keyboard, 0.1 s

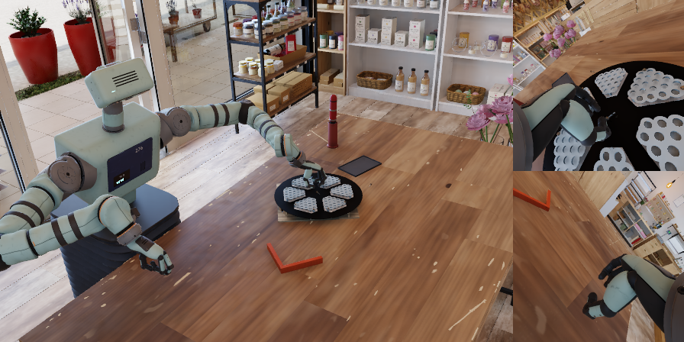R -313 859 1054, 0 100 0, 90 0 -44, 18, tips 14 18 91, 14 60 92, 5 36 62. L 147 962 1603, 9 97 -24, -89 -3 -46, 6, tips 14 -26 90, 15 -53 92, 5 -37 63. Base. Camera 1007, -3 48 88, 100 7 0

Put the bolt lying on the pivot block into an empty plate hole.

L> d1 f1 s1 q1
